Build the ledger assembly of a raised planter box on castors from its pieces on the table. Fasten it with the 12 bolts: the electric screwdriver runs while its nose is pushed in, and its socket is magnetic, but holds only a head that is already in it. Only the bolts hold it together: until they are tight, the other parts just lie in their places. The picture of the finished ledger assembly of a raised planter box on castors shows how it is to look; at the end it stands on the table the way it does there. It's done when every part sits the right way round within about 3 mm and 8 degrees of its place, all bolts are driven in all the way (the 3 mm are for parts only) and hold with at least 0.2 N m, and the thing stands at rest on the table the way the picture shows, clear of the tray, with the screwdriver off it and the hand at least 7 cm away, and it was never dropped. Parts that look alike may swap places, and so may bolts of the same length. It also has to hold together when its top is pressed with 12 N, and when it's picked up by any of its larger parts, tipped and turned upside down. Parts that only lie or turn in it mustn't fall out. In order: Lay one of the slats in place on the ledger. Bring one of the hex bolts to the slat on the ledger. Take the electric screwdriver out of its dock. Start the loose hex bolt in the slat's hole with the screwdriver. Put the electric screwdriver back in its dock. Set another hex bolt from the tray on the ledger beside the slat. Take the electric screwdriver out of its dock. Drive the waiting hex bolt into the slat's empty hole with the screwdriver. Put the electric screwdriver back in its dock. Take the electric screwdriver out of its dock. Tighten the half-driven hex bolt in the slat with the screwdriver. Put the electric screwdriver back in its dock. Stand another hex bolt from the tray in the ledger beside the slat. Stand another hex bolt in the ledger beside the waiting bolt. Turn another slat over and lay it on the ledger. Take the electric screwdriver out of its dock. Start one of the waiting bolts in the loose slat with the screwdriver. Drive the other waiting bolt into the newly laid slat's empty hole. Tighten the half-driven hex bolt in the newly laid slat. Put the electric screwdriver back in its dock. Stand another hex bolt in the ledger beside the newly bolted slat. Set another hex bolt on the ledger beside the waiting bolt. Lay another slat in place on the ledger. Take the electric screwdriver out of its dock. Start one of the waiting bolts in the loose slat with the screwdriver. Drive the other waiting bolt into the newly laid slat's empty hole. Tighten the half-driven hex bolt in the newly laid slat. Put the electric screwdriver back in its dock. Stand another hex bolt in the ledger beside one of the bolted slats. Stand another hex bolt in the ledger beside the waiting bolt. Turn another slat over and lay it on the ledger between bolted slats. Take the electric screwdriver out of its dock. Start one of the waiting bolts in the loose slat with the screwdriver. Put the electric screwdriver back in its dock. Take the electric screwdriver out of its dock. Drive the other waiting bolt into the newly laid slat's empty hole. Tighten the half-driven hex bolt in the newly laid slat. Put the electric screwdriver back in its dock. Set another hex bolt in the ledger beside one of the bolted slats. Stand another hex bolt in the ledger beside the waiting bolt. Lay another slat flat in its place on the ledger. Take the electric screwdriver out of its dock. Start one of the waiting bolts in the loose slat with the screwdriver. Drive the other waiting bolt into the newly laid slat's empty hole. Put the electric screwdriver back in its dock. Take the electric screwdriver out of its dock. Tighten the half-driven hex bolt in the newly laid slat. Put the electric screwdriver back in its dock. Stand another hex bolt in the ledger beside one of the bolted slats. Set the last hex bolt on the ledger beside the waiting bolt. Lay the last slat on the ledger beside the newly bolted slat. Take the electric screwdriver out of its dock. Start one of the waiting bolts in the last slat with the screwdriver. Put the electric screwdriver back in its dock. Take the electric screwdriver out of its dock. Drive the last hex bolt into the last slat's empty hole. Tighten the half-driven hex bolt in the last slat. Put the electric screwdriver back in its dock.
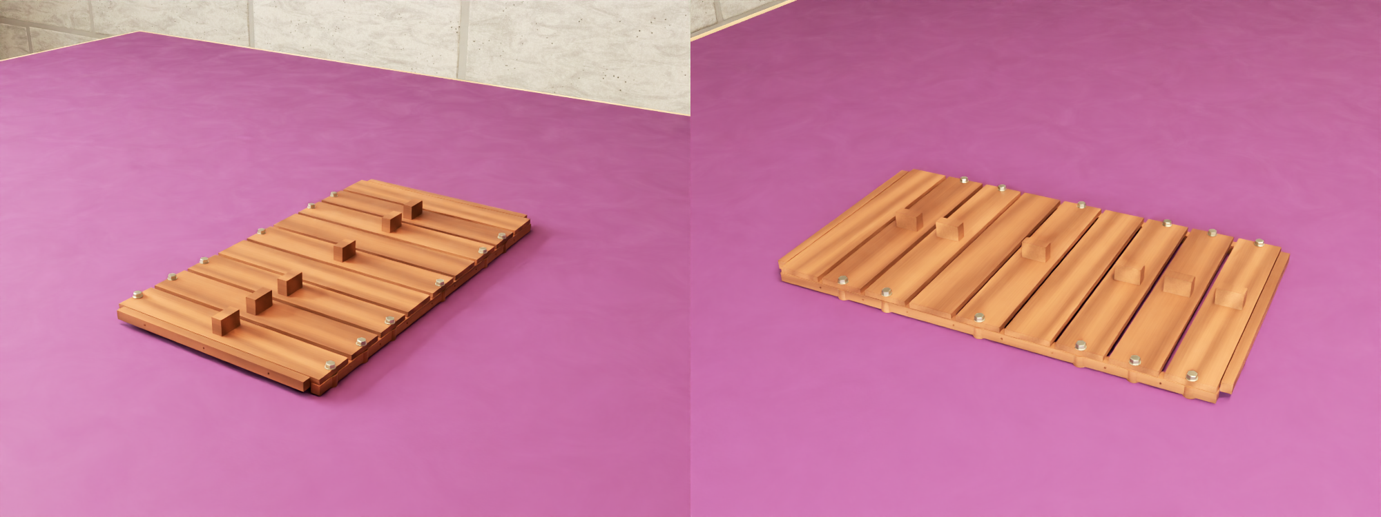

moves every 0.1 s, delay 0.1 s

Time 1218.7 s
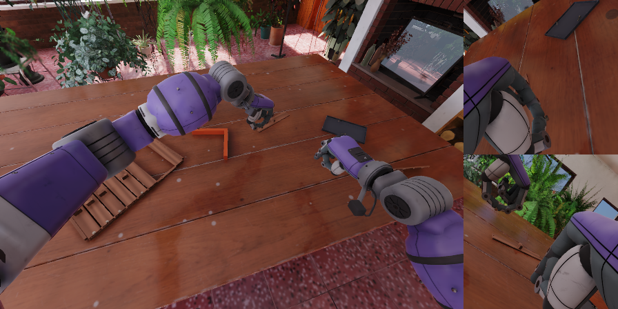C550 R564595335485584552475446580000t521544581i517548625m507544575r490540566e604581221 L526595366505600504421507438000t518459606i519447608m507455563r490457556e446558309 E513550

Lt501497498 B478539523
B478539523
B478538522
B479537521
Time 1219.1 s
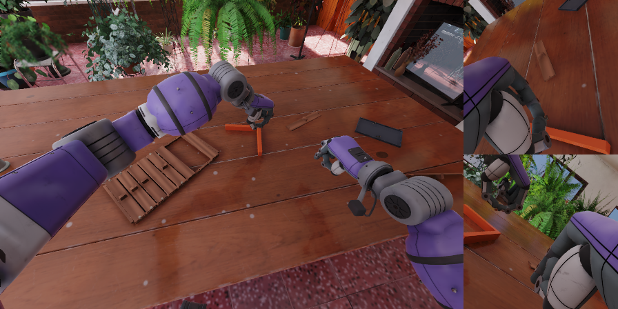C550 R564595335485584552475446580000t521544581i517548625m507544575r490540566e601581221 L526595366505600504421507438000t518459606i519447608m507455563r490457556e443558308 E513550

B480537520
B481536520
B481535520
B482532518
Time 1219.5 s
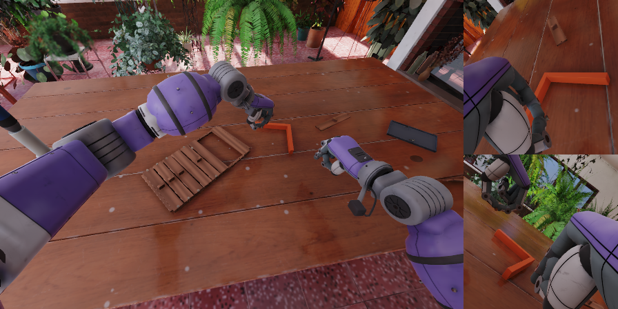C550 R564595335485584552475446580000t521544581i517548625m507544575r490540566e603581221 L526595366505600504421507438000t518459606i519447608m507455563r490457556e446558309 E513550

B483530517
B484529516
B485528516
B486525514
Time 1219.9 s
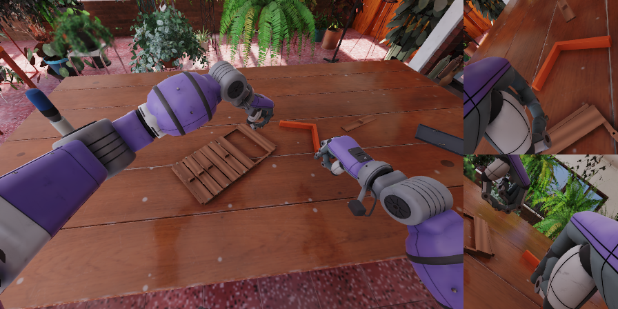C550 R564595335485584552475446580000t521544581i517548625m507544575r490540566e603582221 L526594366505600504421507438000t518459606i519447608m507455563r490457556e445558309 E513550

B487523513
B488521512
B489519511
B491517509
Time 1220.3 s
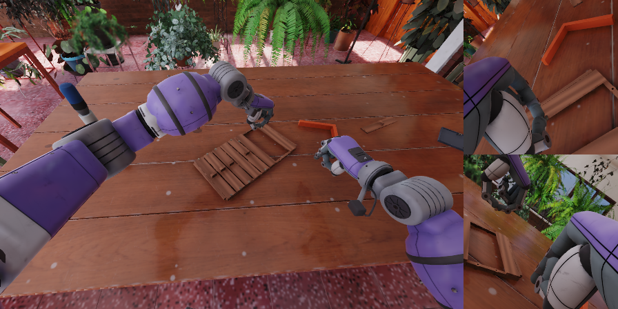C550 R564595335485584552475446580000t521544581i517548625m507544575r490540566e602581221 L526595366505600504421507438000t518459606i519447608m507455563r490457556e445558309 E513550

B493514508
B494512507
B495509505
B496507503
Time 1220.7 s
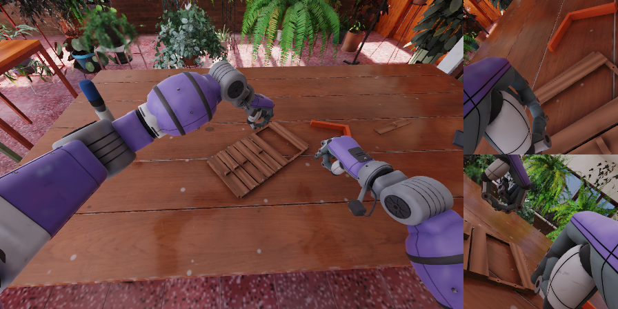C550 R564595335485584552475446580000t521544581i517548625m507544575r490540566e602581221 L526595366505600504421507438000t518459606i519447608m507455563r490457556e444558308 E513550

B498504502
hold
hold
hold
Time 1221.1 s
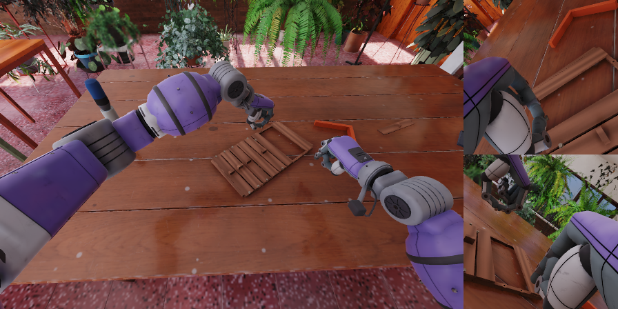C550 R564595335485584552475446580000t521544581i517548625m507544575r490540566e601582222 L526594366505600504421507439000t518459606i519447608m507455563r490457556e443558308 E513550

hold
hold
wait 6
L500498500
L500495499
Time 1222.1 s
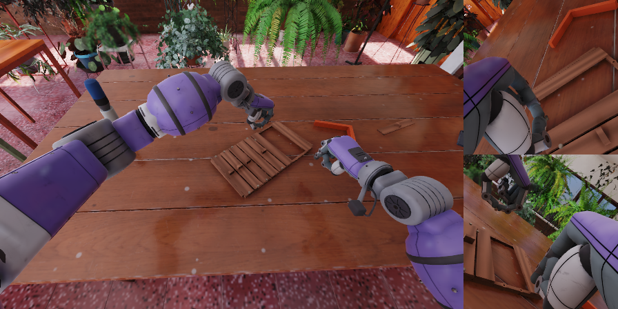C550 R564595335485584552475446580000t521544581i517548625m507544575r490540566e601581222 L526594366505600504421507438000t518459606i519447608m507455563r490457556e443558308 E513550

L500504498
L500524497
L500535497
L500531498
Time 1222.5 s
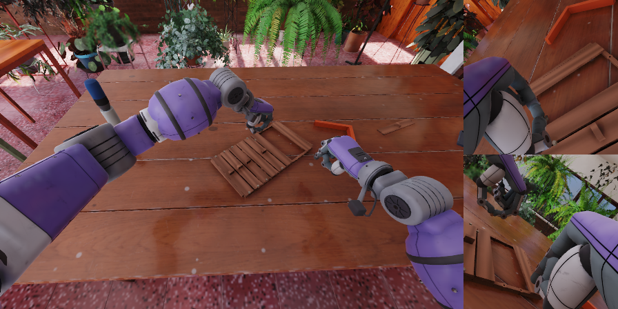C550 R564595335485584552475446580000t521544581i517548625m507544575r490540566e601581222 L526600365505600504421506438000t518459606i519447608m507455563r490457556e443559307 E513550

L501519498
L500509498
hold
hold
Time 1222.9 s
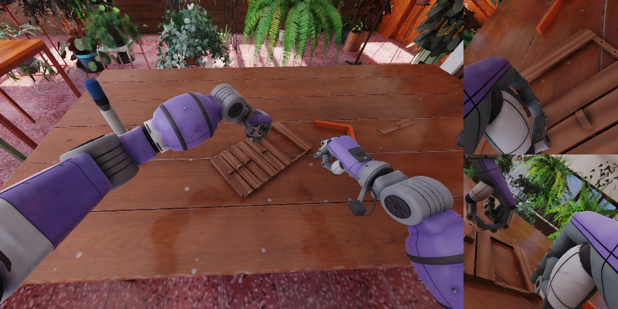C550 R564595335485584552475446580000t521544581i517548625m507544575r490540566e601581222 L526607365505600504421507438000t518459606i519447608m507455563r490457556e443563305 E513550

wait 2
L500501501
L501503501
L501504500
L501505500
L500506500
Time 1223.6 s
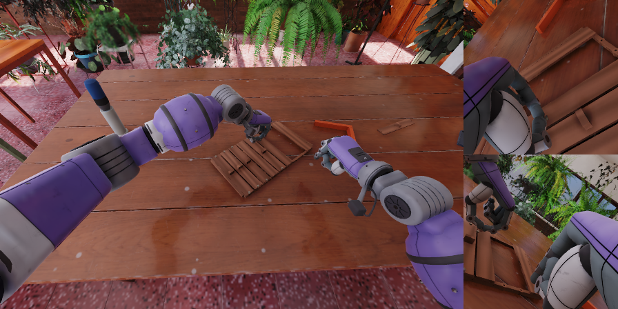C550 R564595335485584552475446580000t521544581i517548625m507544575r490540566e601581222 L526608365505600504421507438000t518459606i519447608m507455563r490457556e444564305 E513550

L501506500
L501505500
L500505500
Lt500498499i500502498
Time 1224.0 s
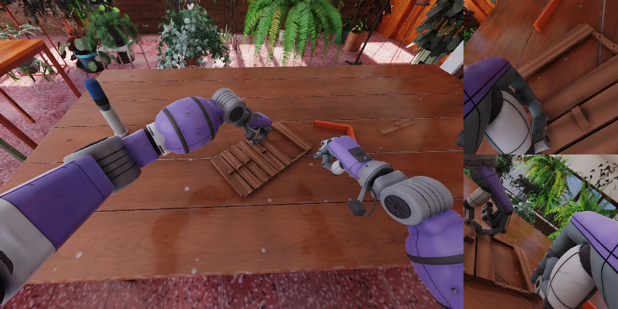C550 R564595335485584552475446580000t521544581i517548625m507544575r490540566e601581222 L526610365505600504421507439000t518459606i519447608m507455563r490457556e444564305 E513550

L500502500t500499500i500501500
Lt500501500i500499500
Lt500502500i500498500
Lt500503500i500497500
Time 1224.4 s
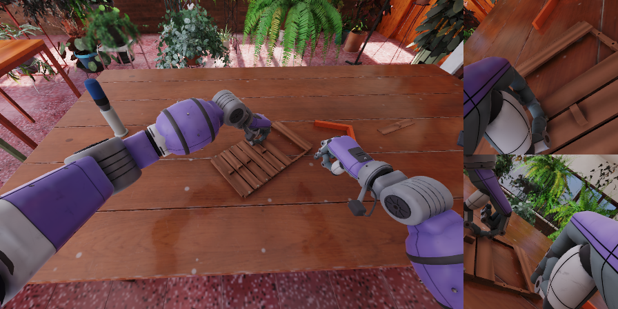C550 R564595335485584552475446580000t521544581i517548625m507544575r490540566e601581222 L526611365505600504421507438000t518459606i519447608m507455563r490457556e445565304 E513550

Li500497500m500501503r500501503
Lm500501507r500501505
Lt500501500i499499500m500502507r500501505
Li499499500m500500506r500501506
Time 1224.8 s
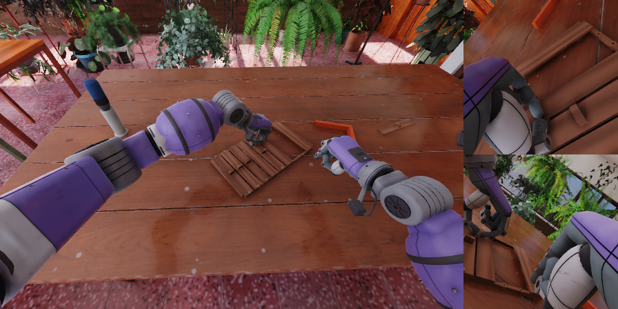C550 R564595335485584552475446580000t521544581i517548625m507544575r490540566e601581222 L526611365505600504421507439000t518462606i519443608m507456566r490458559e445565304 E513550

Lm500500505r500501505
Lt500501501m500500502
L500501501m500500502
L500503501r500500501
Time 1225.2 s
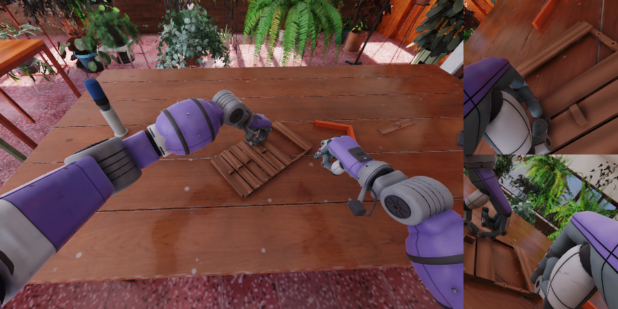C550 R564595335485584552475446580000t521544581i517548625m507544575r490540566e601581222 L526611365505600504421507439000t518463606i518442608m507457573r490459565e445565304 E513550

L500503500
L500503500
L500500500
hold
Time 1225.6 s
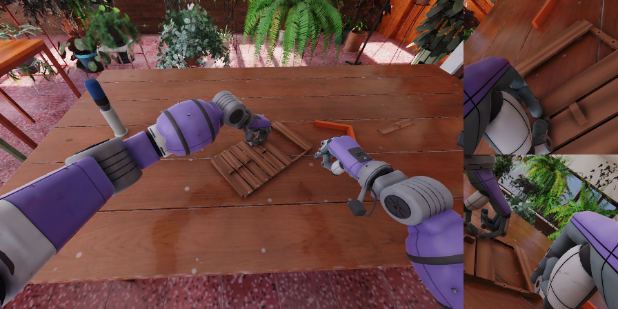C550 R564595335485584552475446580000t521544581i517548625m507544575r490540566e601581222 L526612365505600504421507439000t518463606i518442608m507457574r490459566e445565304 E513550

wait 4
Lt500501500
L499500499
hold
hold
hold
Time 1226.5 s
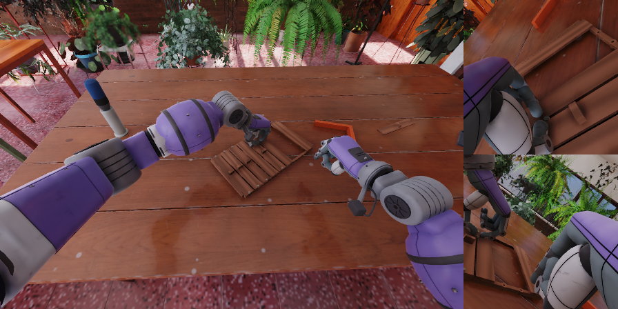C550 R564595335485584552475446580000t521544581i517548625m507544575r490540566e601581222 L526612365505600504421507438000t518464606i518442608m507457574r490459566e444565304 E513550

L502500501
L503500502
Lt500499500
L500500500
L497500498
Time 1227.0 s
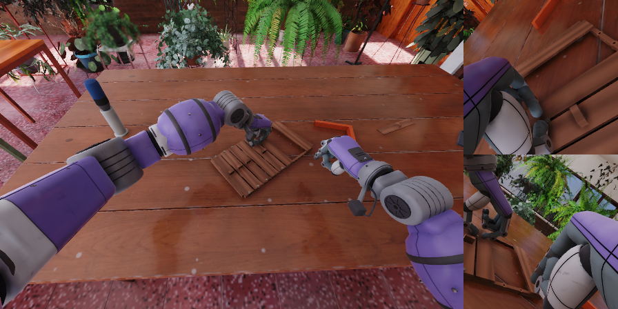C550 R564595335485584552475446580000t521544581i517548625m507544575r490540566e601581222 L527612365505600504421507438000t518464606i518442608m507457574r490459566e445565304 E513550

L495500497
hold
hold
L503500501
